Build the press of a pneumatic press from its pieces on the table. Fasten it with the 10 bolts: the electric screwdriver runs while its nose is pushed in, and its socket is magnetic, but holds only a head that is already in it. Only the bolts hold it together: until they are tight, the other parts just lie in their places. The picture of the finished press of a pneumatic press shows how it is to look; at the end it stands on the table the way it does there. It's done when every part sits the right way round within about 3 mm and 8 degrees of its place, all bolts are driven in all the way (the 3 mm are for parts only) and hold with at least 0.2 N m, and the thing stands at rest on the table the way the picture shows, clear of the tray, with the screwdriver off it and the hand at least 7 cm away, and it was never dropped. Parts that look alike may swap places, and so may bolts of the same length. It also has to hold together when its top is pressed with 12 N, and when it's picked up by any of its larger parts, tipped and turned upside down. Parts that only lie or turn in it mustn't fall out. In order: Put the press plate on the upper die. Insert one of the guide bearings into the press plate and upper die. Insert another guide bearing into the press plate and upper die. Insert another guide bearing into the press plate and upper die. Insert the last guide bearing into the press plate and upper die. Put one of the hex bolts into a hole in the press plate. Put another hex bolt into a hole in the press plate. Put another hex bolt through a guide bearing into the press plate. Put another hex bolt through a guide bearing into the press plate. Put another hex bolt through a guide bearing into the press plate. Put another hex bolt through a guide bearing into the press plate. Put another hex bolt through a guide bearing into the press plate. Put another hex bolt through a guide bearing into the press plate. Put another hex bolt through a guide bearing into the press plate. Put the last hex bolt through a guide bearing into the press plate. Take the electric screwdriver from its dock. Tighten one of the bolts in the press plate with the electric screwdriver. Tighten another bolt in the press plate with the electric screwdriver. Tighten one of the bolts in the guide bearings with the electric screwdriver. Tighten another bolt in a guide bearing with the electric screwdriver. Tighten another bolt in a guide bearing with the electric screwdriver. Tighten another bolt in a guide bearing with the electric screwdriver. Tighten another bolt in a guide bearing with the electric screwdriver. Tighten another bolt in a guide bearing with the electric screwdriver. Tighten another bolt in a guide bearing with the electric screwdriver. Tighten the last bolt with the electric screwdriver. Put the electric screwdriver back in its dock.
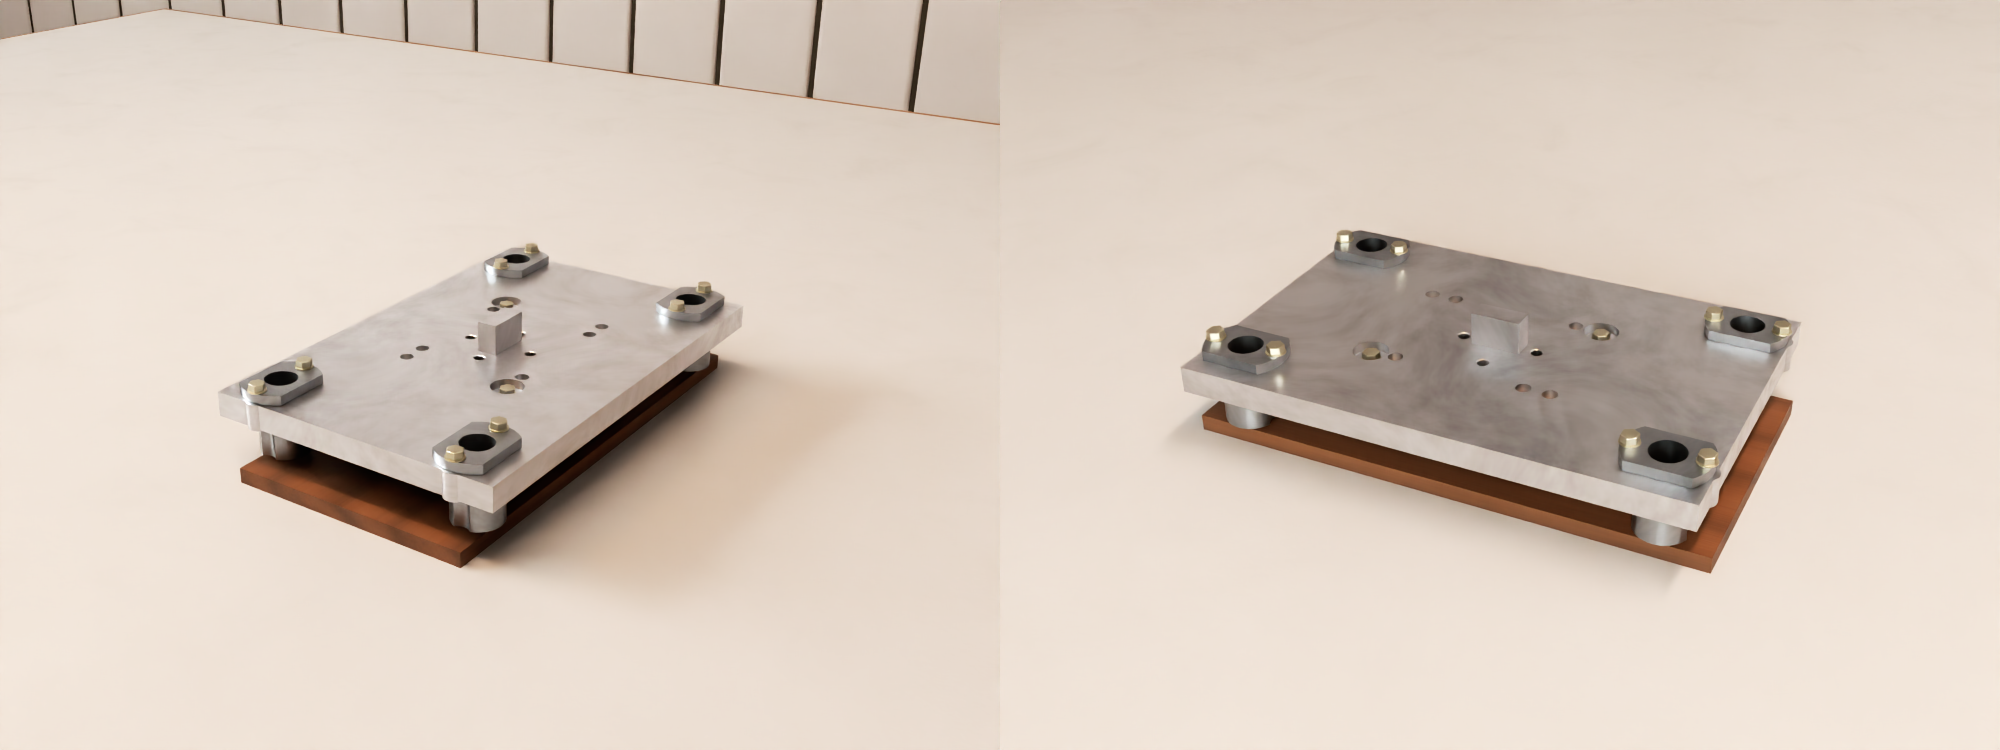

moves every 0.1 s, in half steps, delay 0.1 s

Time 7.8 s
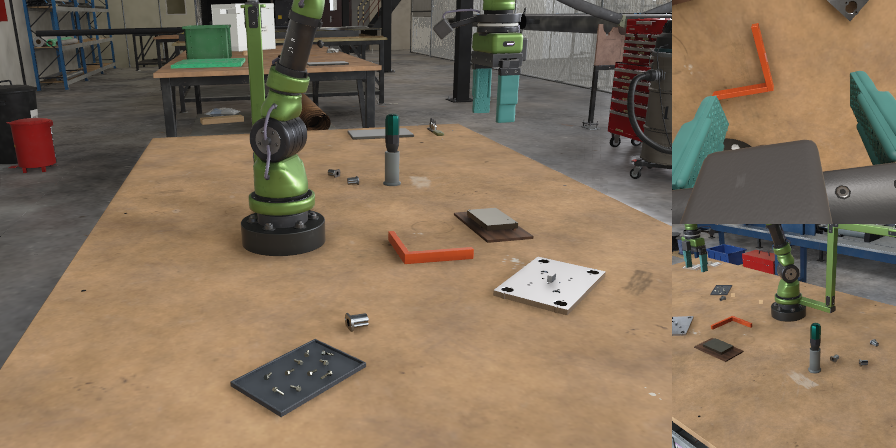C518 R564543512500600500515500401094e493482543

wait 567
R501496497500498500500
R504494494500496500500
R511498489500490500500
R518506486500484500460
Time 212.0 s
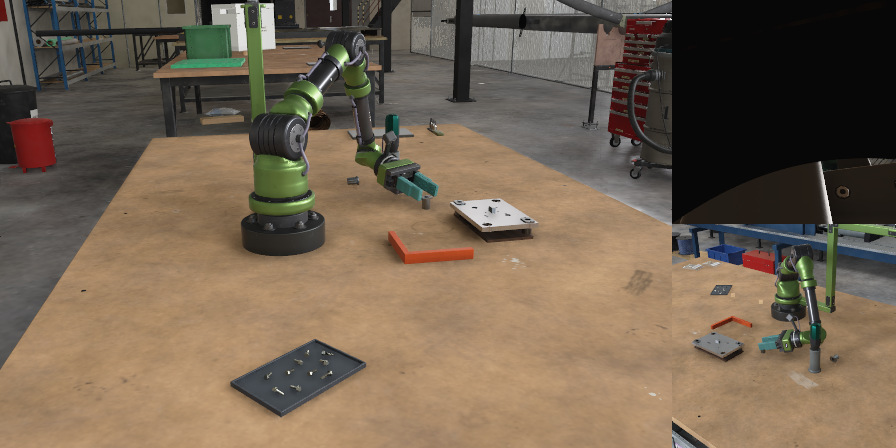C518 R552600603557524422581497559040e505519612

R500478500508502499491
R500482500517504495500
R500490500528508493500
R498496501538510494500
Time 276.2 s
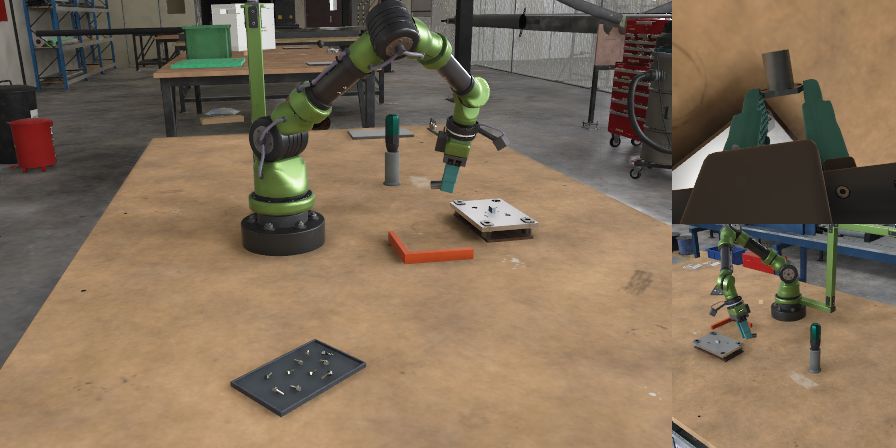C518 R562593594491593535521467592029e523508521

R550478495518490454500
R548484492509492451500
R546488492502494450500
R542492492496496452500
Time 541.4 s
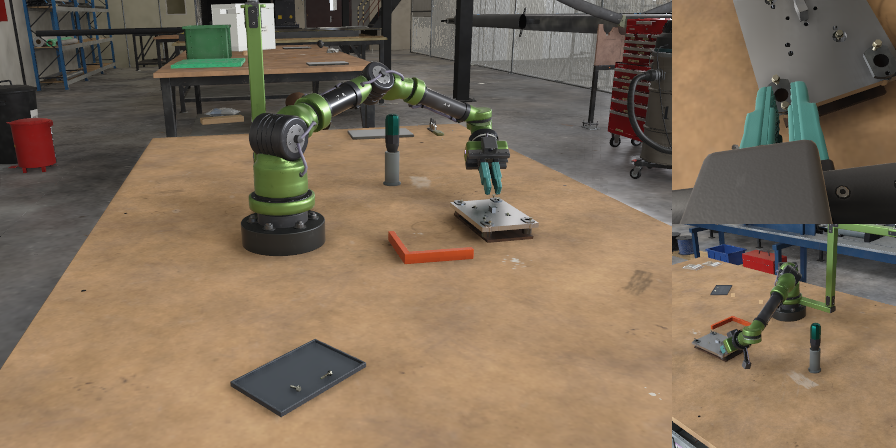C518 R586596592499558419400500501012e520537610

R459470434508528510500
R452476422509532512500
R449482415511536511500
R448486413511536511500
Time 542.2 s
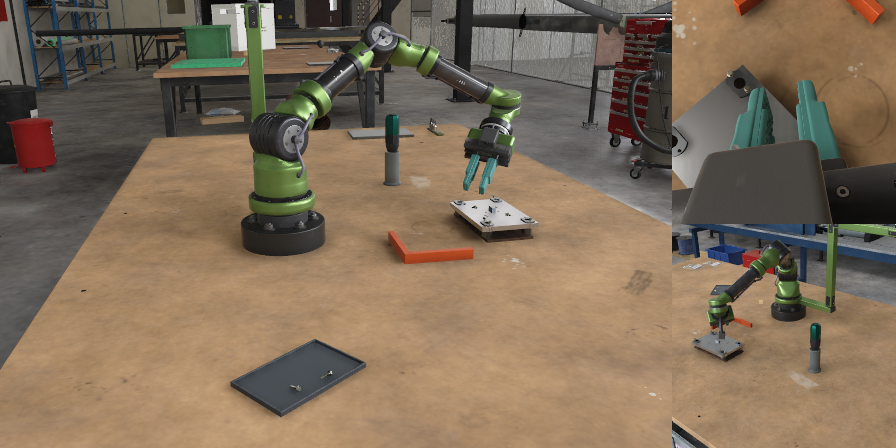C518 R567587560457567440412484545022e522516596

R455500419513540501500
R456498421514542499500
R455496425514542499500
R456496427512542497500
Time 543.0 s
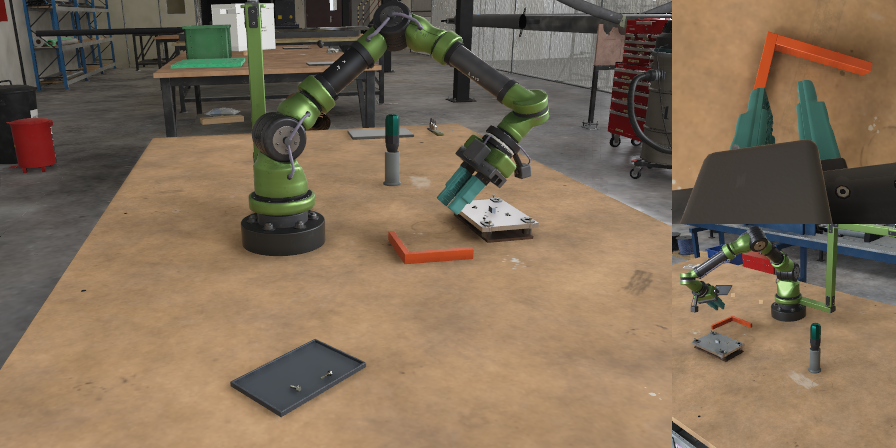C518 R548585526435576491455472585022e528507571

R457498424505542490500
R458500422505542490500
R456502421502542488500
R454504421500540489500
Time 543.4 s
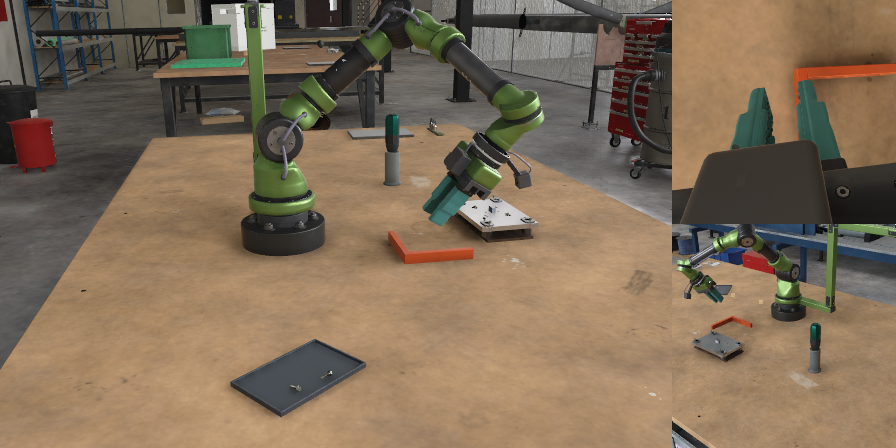C518 R539585509442580515482470593022e530505556

R451504420498538490500
R450502417496536489500
R450502417494534490500
R450502417492532490500
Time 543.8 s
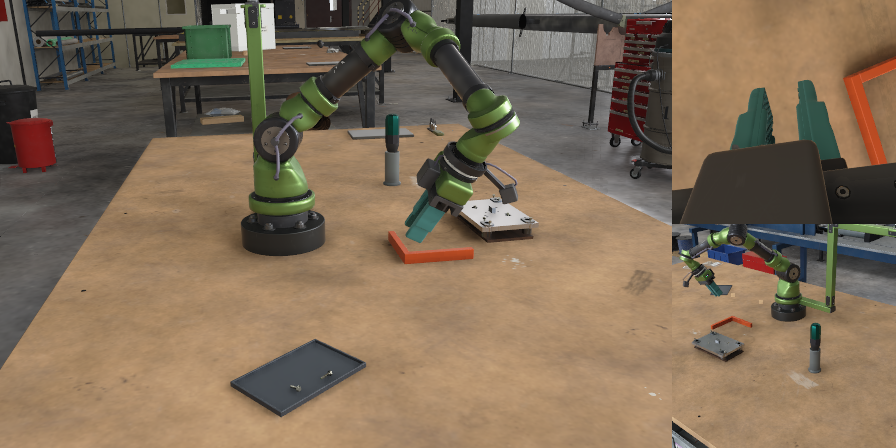C518 R528586491456585530508471595022e530506541

R448502417490528491500
R447502415487524494500
R447506414486522497500
R448510411486518497500
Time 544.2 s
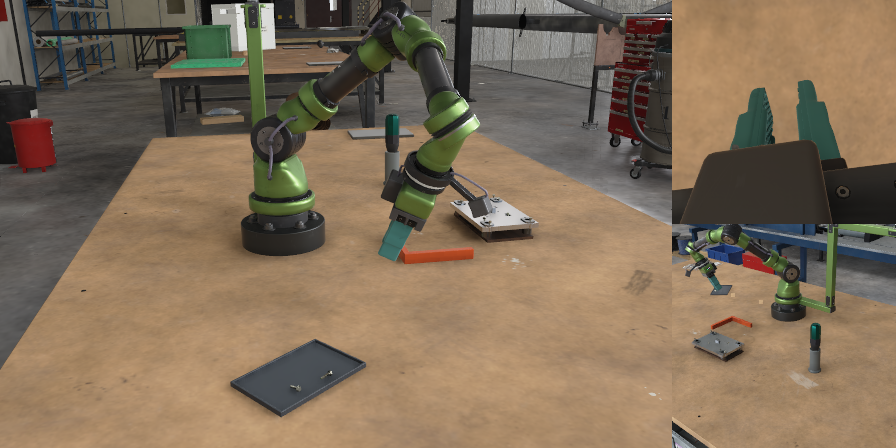C518 R518586475467589532525475594022e527509527

R450516410485514500500
R449518408484510502500
R446518407484506504500
R447516409486502503500
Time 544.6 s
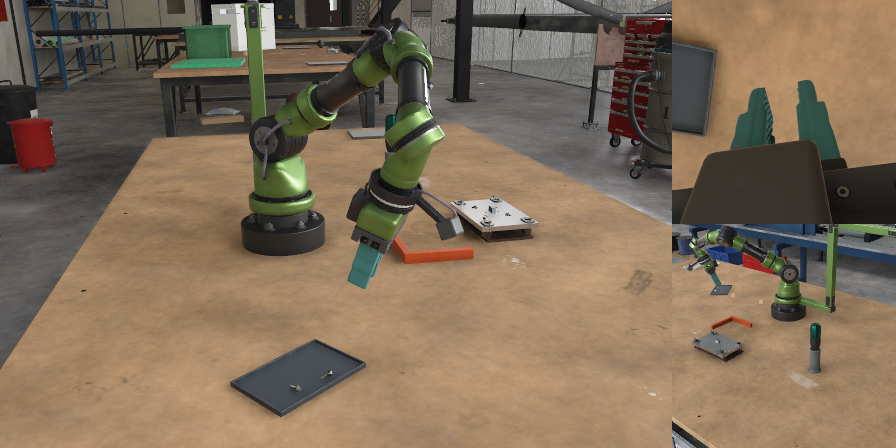C518 R506589453472593526538486591022e524515513

R450516410487498505500
R450520412488494507500
R451526420490492508500
R458528431494490507500
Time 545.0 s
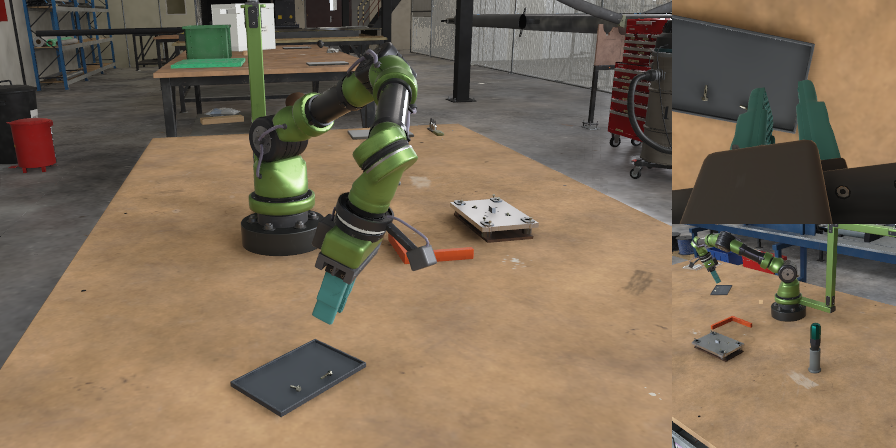C518 R496592435469593518539495592022e518524499

R467530442496490506500
R474532455498490505500e484552470
R482530466500490504500e496552480
R489526478500490504500
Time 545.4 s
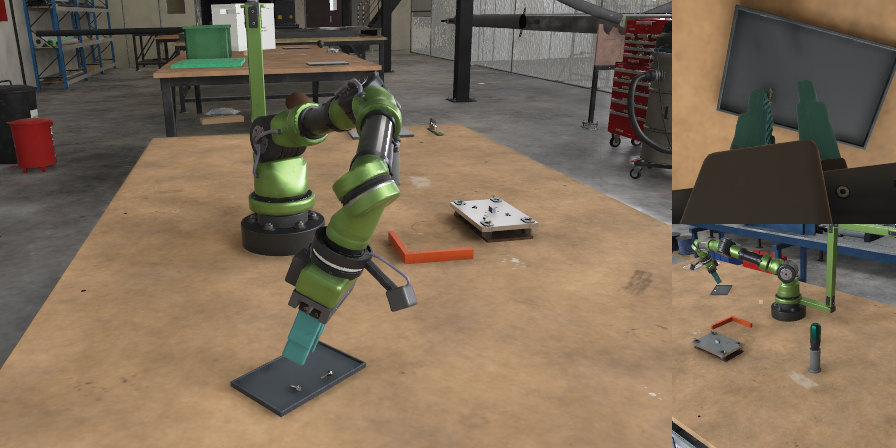C518 R486600420463592512532500595022e512535489

R495522487501492504500
R500520494501496504500
R501514497501498502500
R502508499
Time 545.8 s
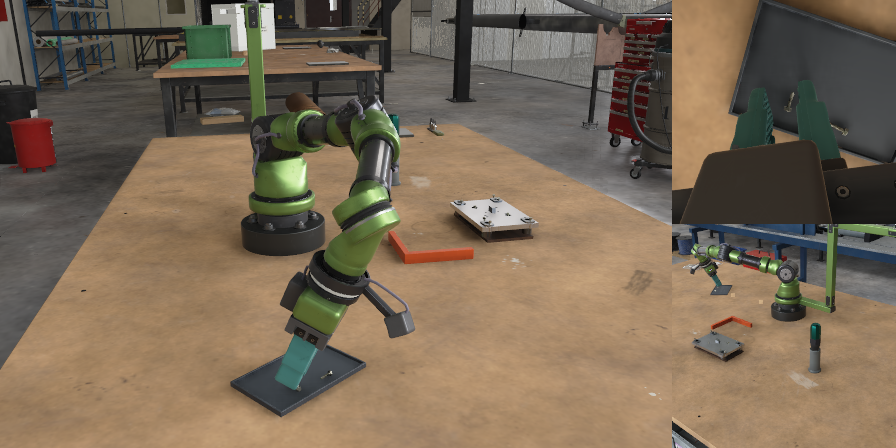C518 R484605417460591511527500596022e511542487

hold
hold
hold
hold
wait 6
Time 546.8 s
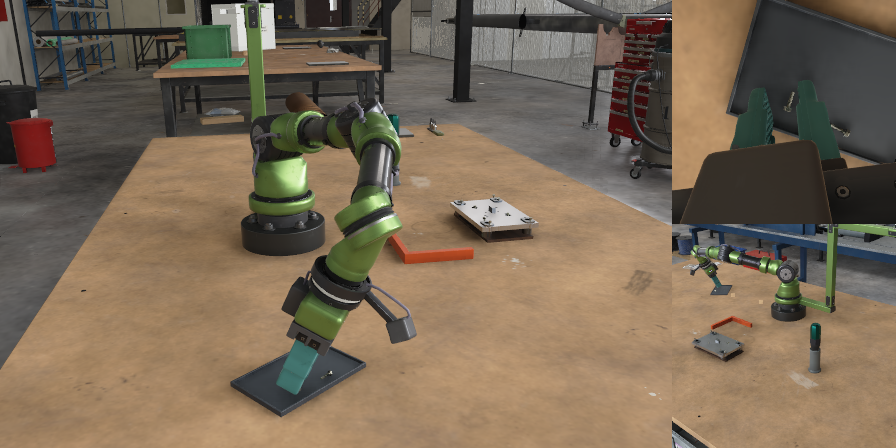C518 R485606417460591511527500596022e511542487

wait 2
R500500500500500500494
hold
R500502500
R500504500
R500506500500502500504
R500506500500502500506
R500504500
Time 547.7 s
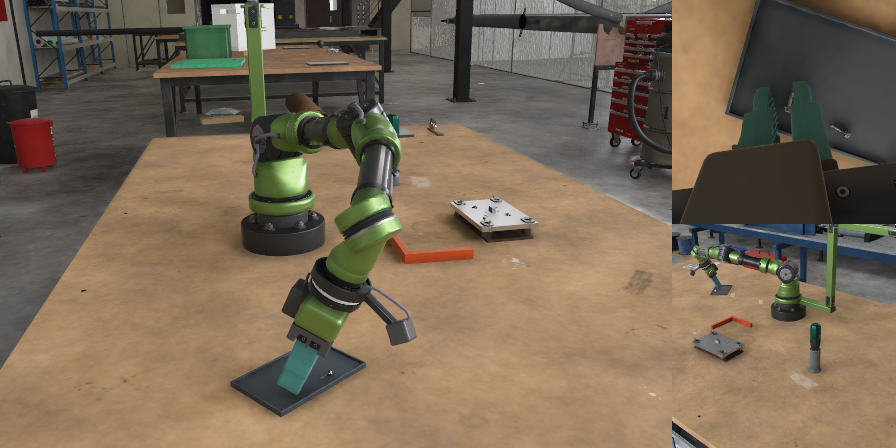C518 R485606417460591511527500596015e511543487

R500504500
R498504501
hold
R500502500
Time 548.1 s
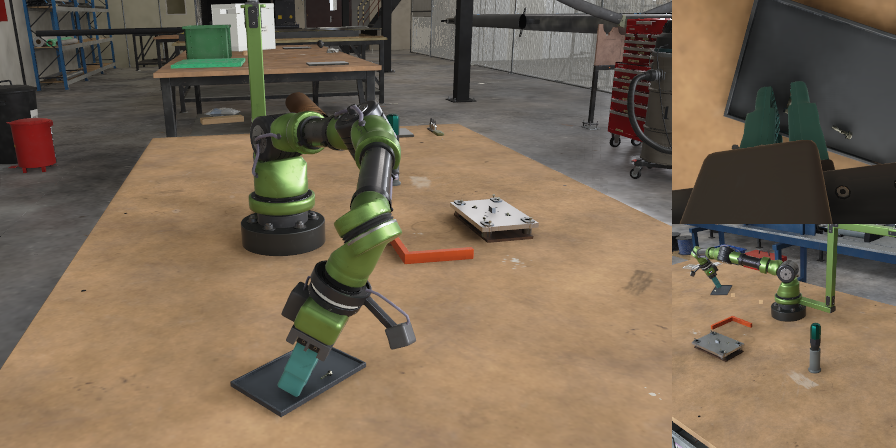C518 R484607417460591512528500596012e511543487

R500500500500500500496
R500500500
hold
hold
R500500500500500500497
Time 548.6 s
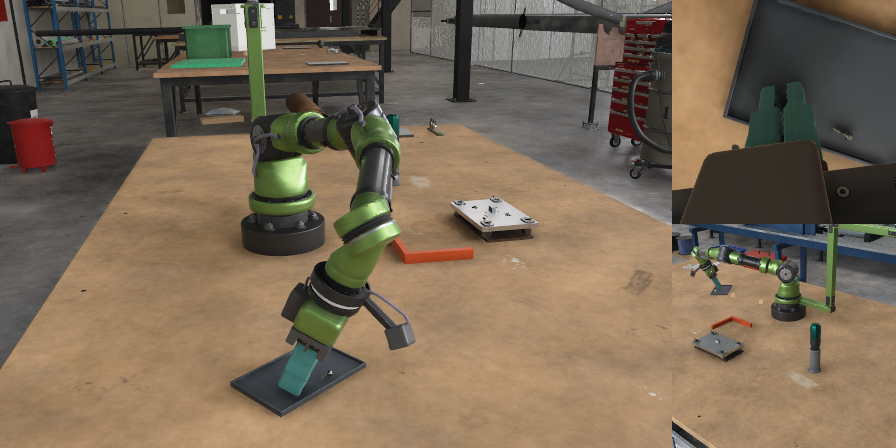C518 R484608417460591512528500596007e511543487

hold
hold
R500500500500500500504
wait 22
R500496500
R500490500
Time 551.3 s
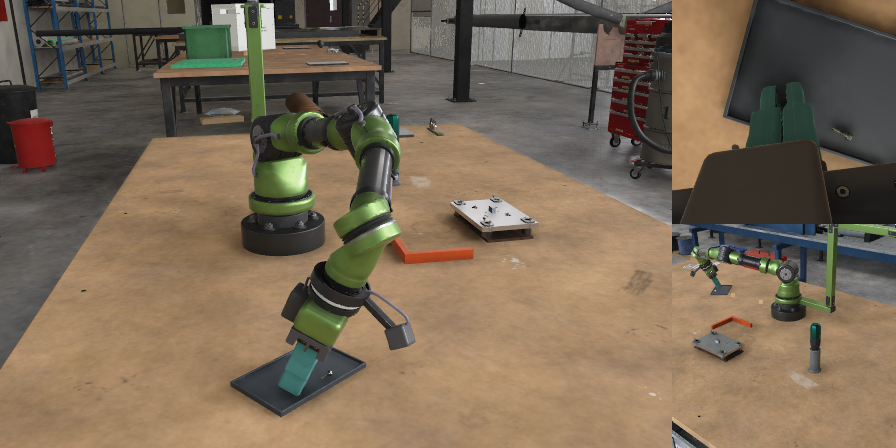C518 R484607417460591512528500596006e511543487

R501482504502500499500
R505474513503498497500
R513472527509492494500e517476517
R521474543519484493500
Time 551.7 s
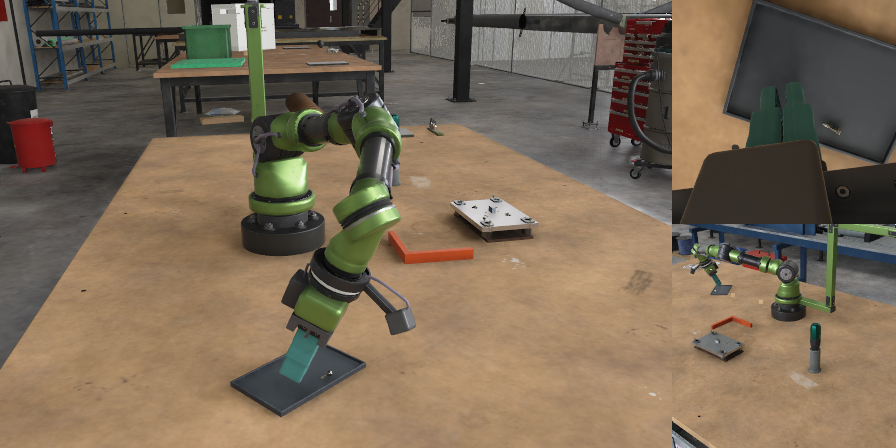C518 R485603419461591513526498597006e511540488

R529478557524478490500
R535482568531472490500
R537486573534468489500
R537488573534464489500
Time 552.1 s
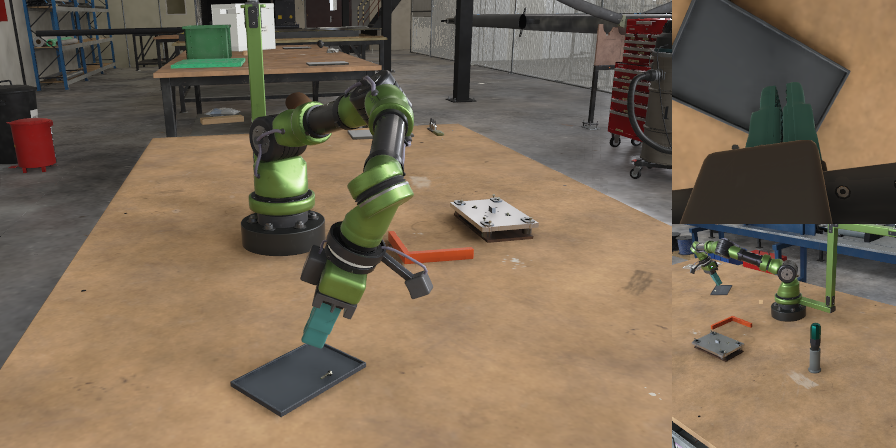C518 R492599432464590523507478597006e517533494

R536490574535462491500
R535490572535460491500
R532490569535460491500
R529492568536458492500
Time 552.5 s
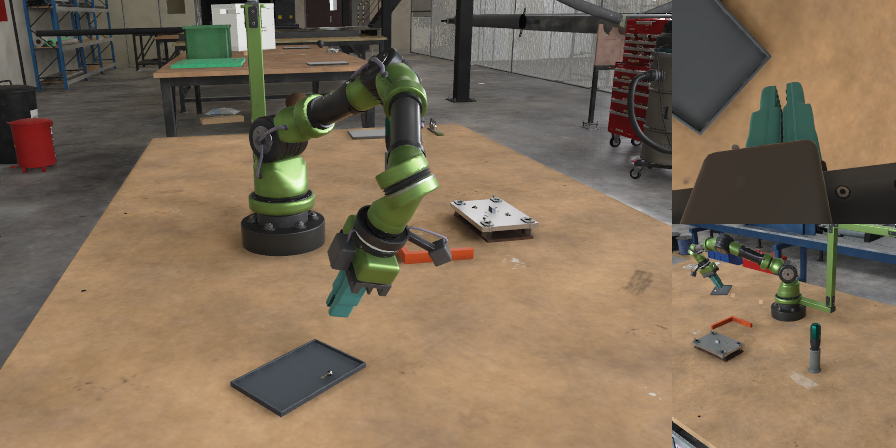C518 R498596446463587534481458588006e521525501

R526492567534458493500
R525492563534458493500
R527492563535456495500
R532494565533456496500
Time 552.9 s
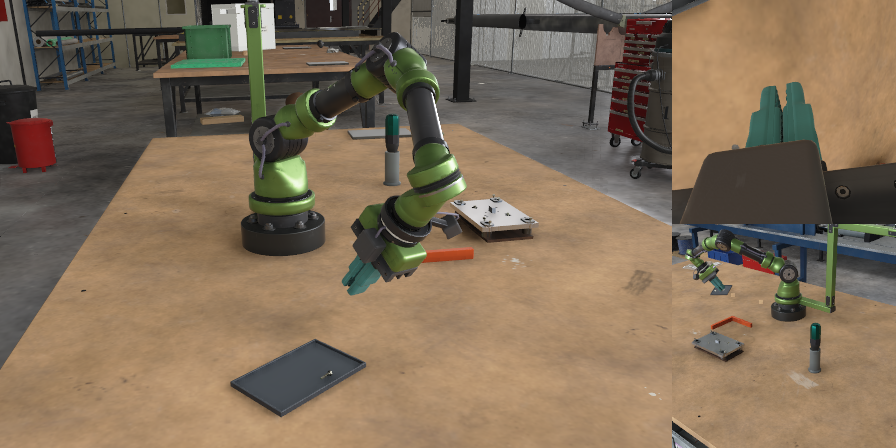C518 R505594462454578542450438560006e524520508

R532496565531456496500
R529496562532454498500
R528496560532454498500
R529498557532454498500
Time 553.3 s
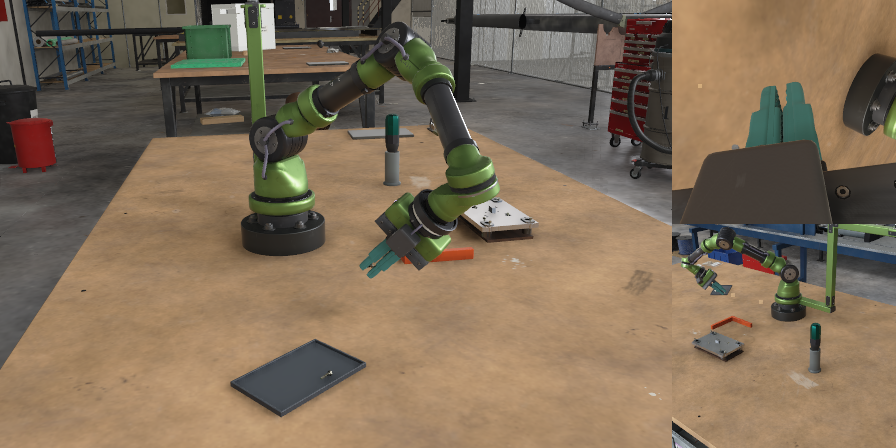C518 R511593476441569541434429523006e527516516

R529498553530454501500
R528498554531454503500
R528498554531454503500
R527498552530454505500
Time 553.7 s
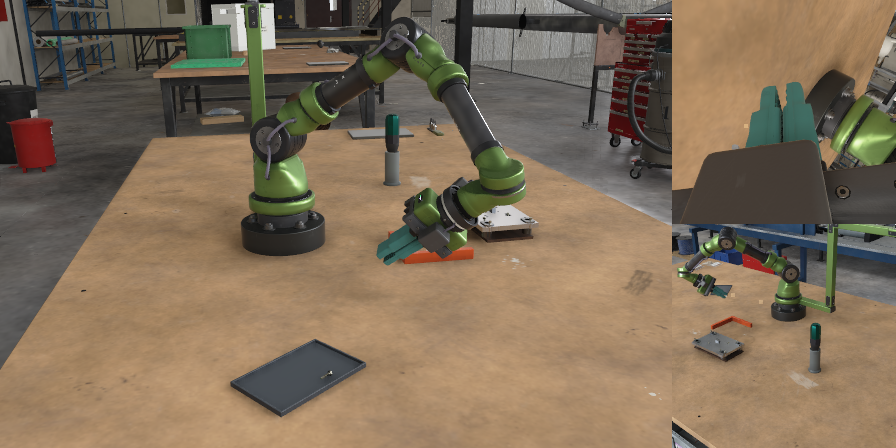C518 R517593488427560533433428482006e530514524

R527498552528454506500
R525498553528452506500
R525496553529452508500
R526494550528454511500
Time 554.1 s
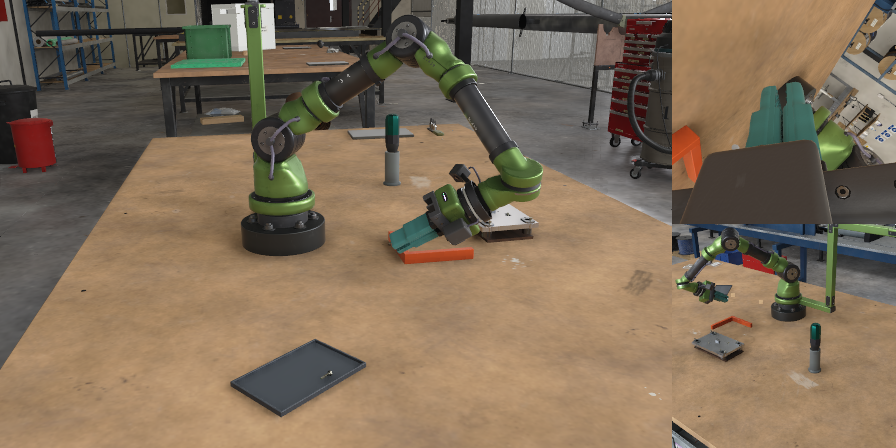C518 R523592499415550516450433445006e533513534

R526496550526452511500
R522500551526452511500
R522500551526452511500
R522498551524452512500
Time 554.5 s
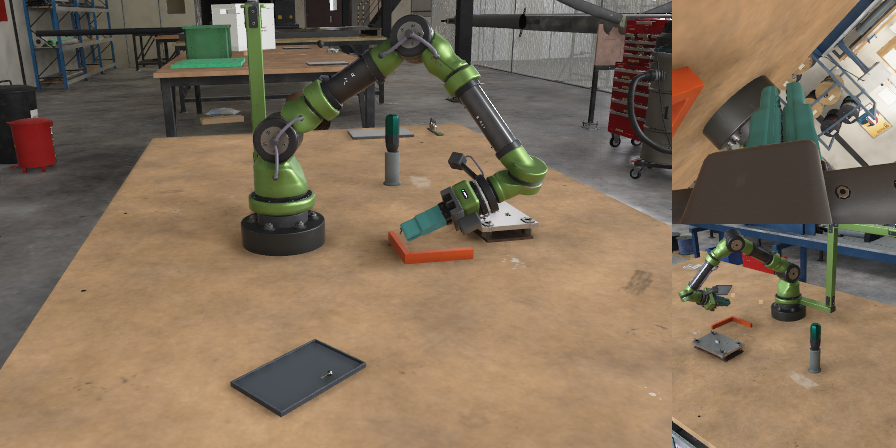C518 R528592509410543496477443422006e535512544

R523498553525452514500
R523500553525452514500
R523502553523452515500
R525502553522452517500
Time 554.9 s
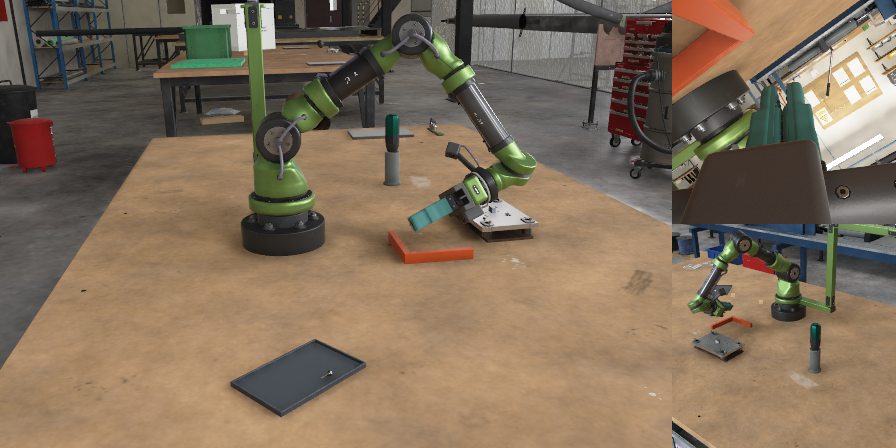C518 R534592522413536466518460410006e535511555

R528502554520452518500
R528500555520452518500
R529498557520452518500
R529500557520452518500
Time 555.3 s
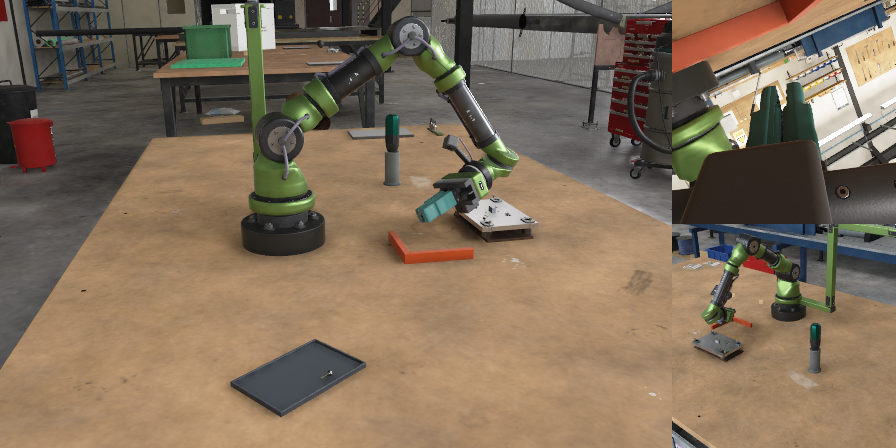C518 R540592534426532441555479419006e534512566

R530502559520452518500
R529502562519452521500
R529502564517452521500
R527504564516452519500
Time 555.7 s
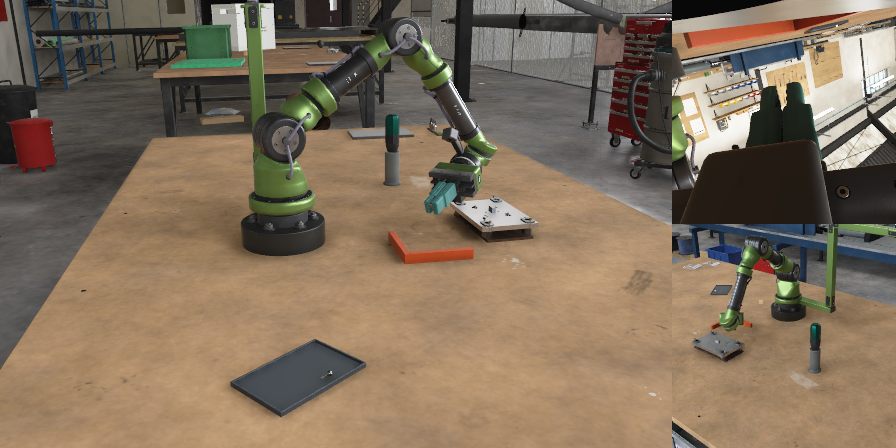C518 R546592548446533422582500443006e531512576

R531504567518454519500
R535502572519454521500
R536502574517456521500
R534504575516456519500
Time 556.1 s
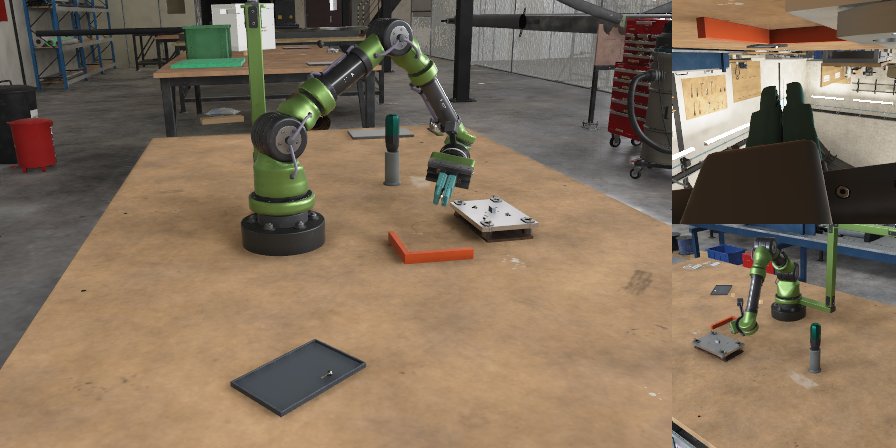C518 R553593563471538412595520477006e527512585

R533508573516458519500
R532510569515464518500
R529510562513470516500
R524508555511474513500
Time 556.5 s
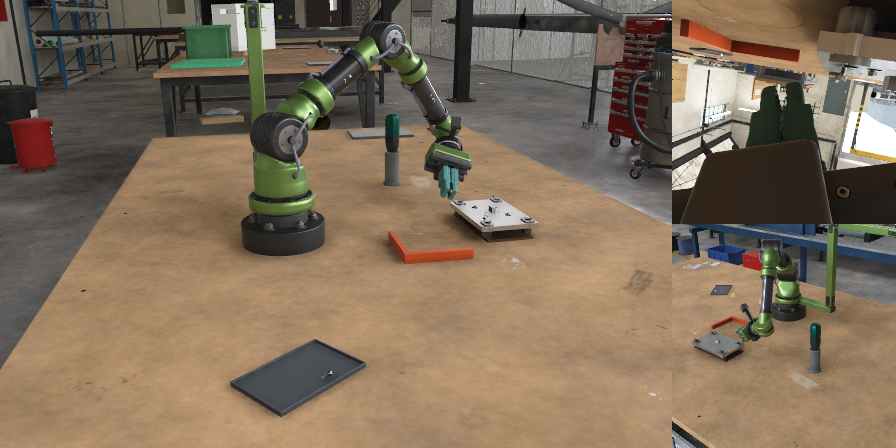C518 R560594579491545411594534508006e524514591

R522508545511480511500
R518508536508486510500
R513510527507490506500
R507512517504494505500
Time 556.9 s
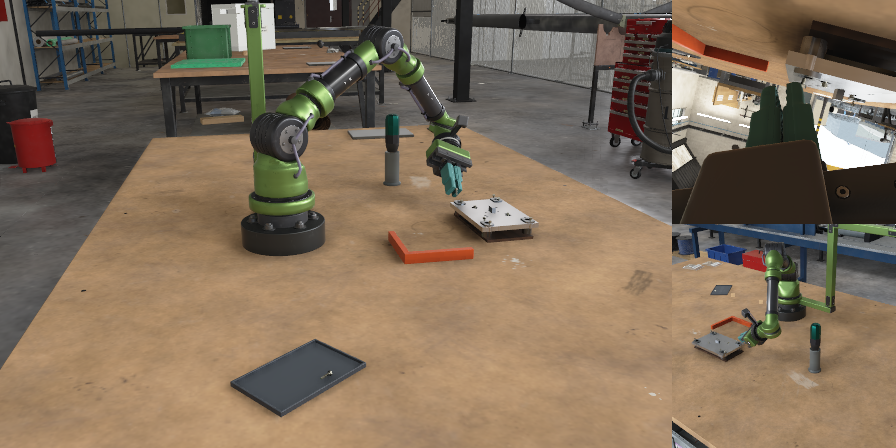C518 R564596588499550414589540522006e523516595

R504512509
R503508503
R503504501
R500502500
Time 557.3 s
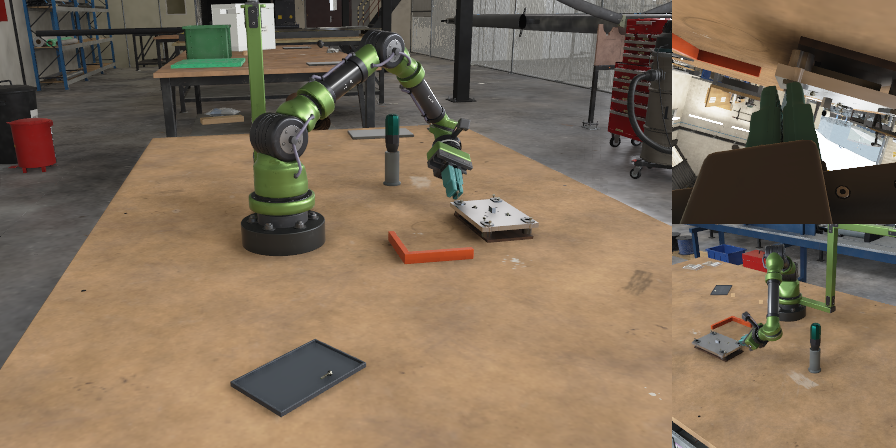C518 R565598591500552414587542525006e524519596

hold
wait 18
R500502500
R502504499
R503504501
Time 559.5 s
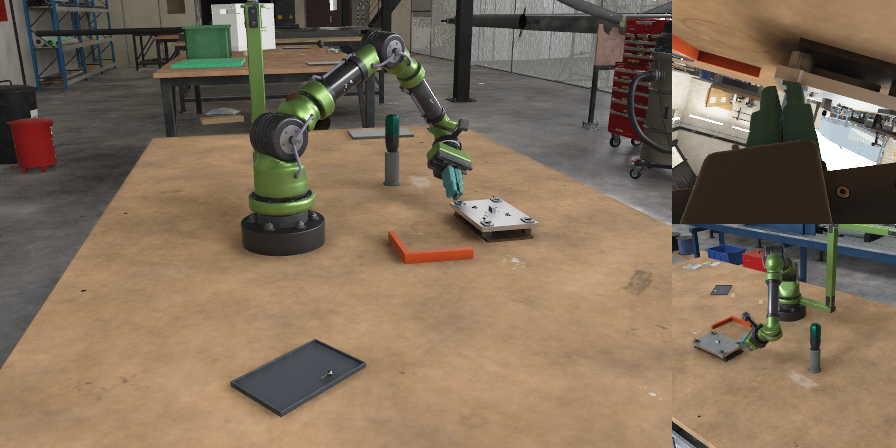C518 R565599591500552414587542525006e524519596

R503504501
R500504500
hold
R500502500
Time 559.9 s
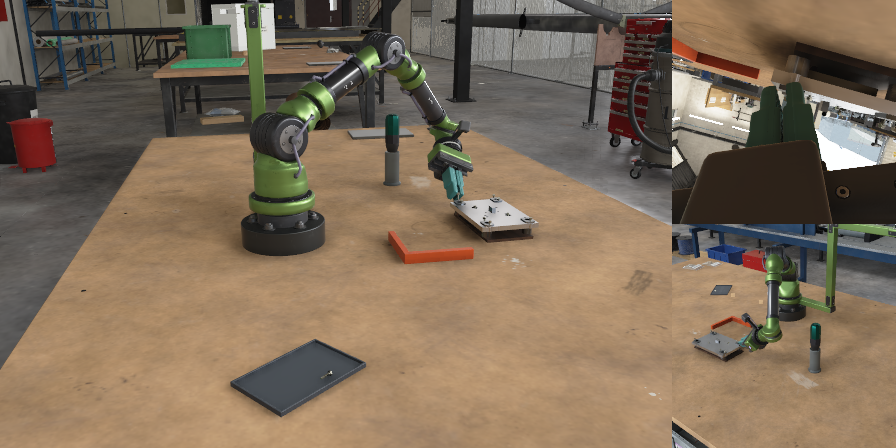C518 R565599591500552414587542525006e524520596

R500502500
hold
R497502499
R499502498
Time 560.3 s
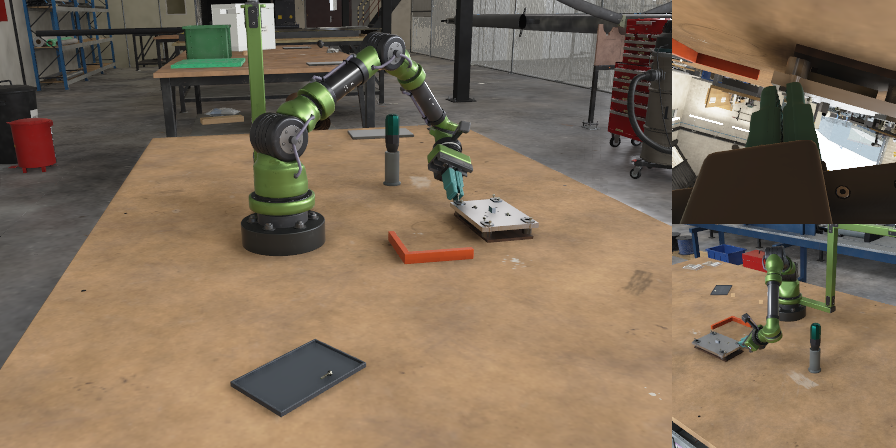C518 R565600591500552414587542525006e524520596

hold
hold
hold
hold
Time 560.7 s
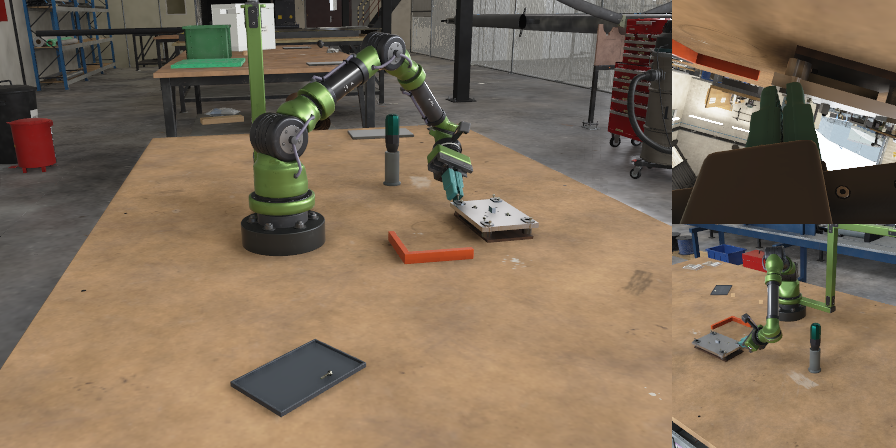C518 R565600590500552415587542525006e525520596

R500502500
R498504501
hold
R501502502
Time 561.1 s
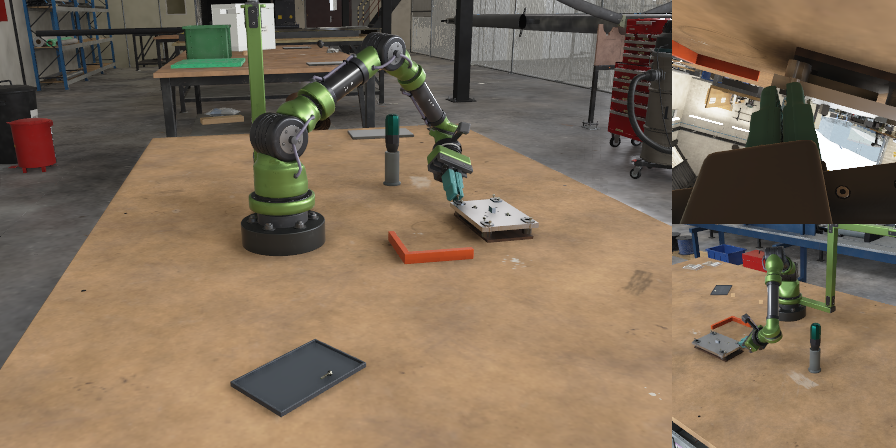C518 R565600590500552414587542525006e525520596

R501502502
R500502500
hold
hold
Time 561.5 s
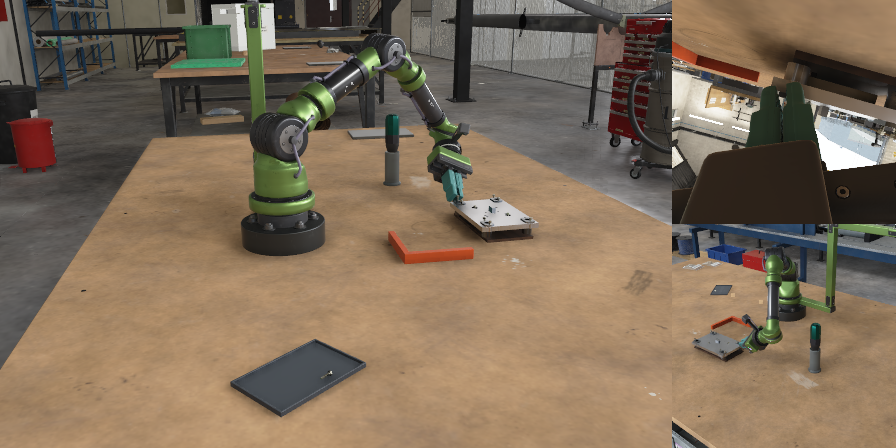C518 R565601591500552414587542525006e525520596

hold
hold
R500500500500500500515
R500500500500500500509
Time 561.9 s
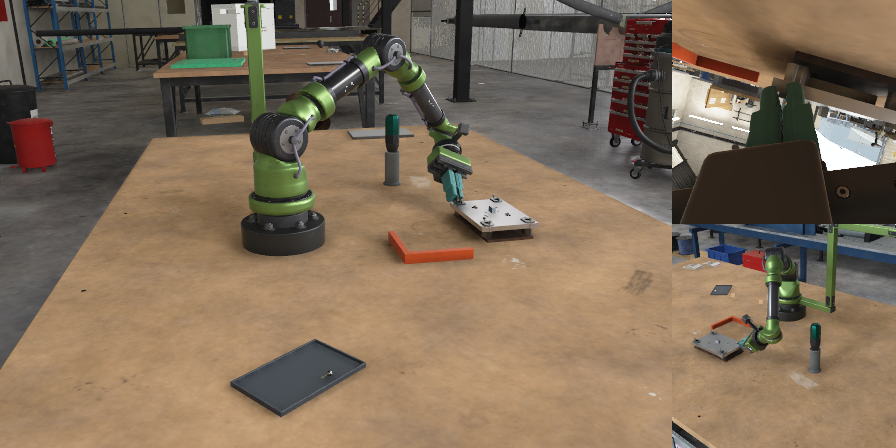C518 R565601591500552414587542525006e525520596

hold
hold
hold
hold
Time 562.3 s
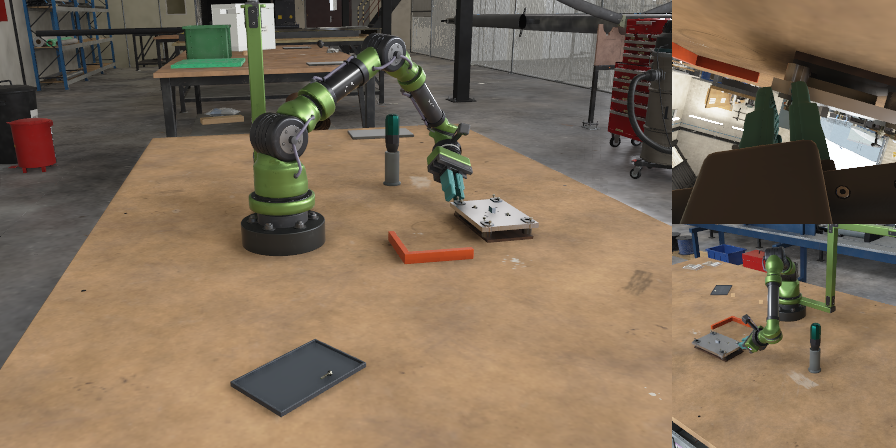C518 R565601591500552414587542525015e525520596

hold
hold
hold
hold
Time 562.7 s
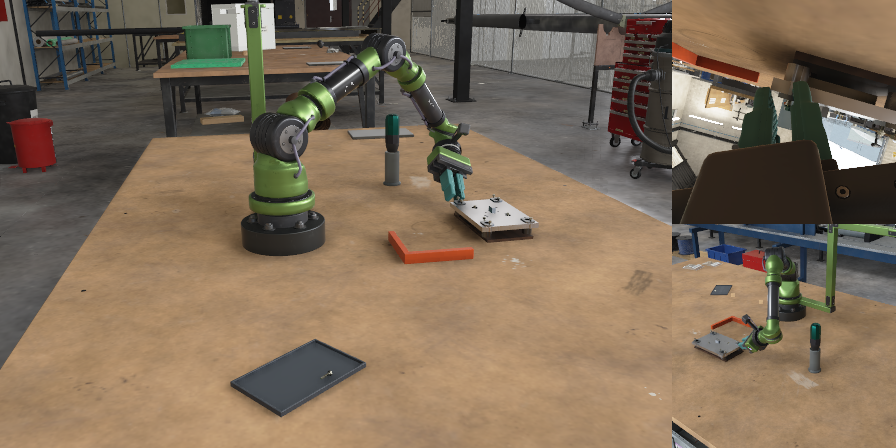C518 R565601591500552414587542525015e525520596

hold
hold
hold
hold
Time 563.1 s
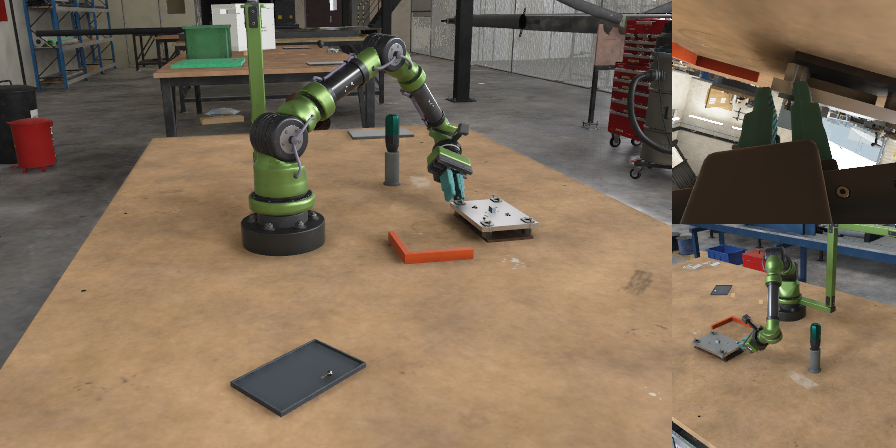C518 R565601591500552414587542525015e525520596

hold
hold
hold
hold
